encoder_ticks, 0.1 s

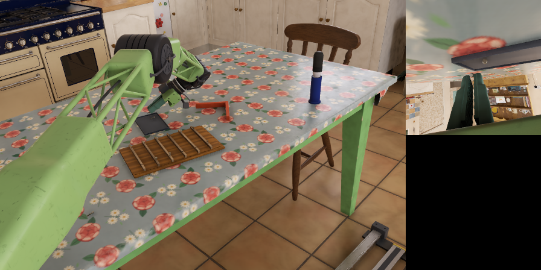R joints 10 76 45 49 91 44, 1090 -3 27, -22 80 -56, -94 -33 -11, 5. Torso joints 609. Base. Camera -150 -360 633, 86 10 -50, 8 -99 -7
2165,2909,2556,2600,3086,2547,5,609,0,0,2048

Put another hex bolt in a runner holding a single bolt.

2166,2872,2606,2574,3053,2540,0,609,0,0,2048
